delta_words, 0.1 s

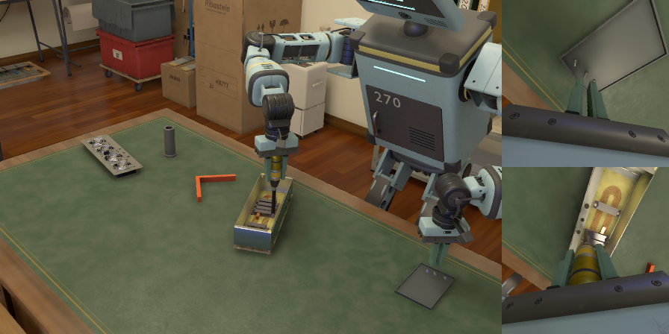R 84 764 1343, 1 100 -3, -95 0 -30, 32. L 492 877 1113, -1 100 0, -100 0 -2, 8. Base. Camera 918, 1 48 88, 100 -2 0

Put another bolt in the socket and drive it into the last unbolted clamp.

R right 1 down 2 away 1 close 32 L right 0 open 1 B500500500
